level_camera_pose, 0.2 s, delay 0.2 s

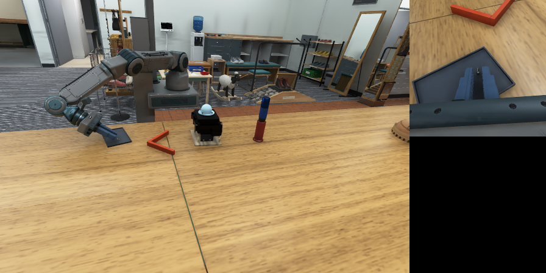R -357 432 780, 83 55 9, 10 0 -99, 13. Base. Camera 458, 3 47 88, 100 -6 0
R411608445583555509510500401013 B500500500

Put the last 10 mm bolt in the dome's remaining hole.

R412609445
